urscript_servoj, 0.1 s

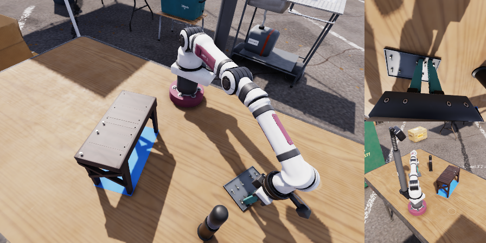R joints -52 81 26 -32 98 134, 345 422 17, -5 -13 -99, 93 -35 0, 12. Camera 645 293 619, -59 -28 -76, -49 87 7
servoj([-0.9053, 1.4109, 0.4507, -0.5598, 1.7031, 2.3322])
rq_move(217)

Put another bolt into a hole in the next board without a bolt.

servoj([-0.9040, 1.4182, 0.4426, -0.5596, 1.7021, 2.3312])
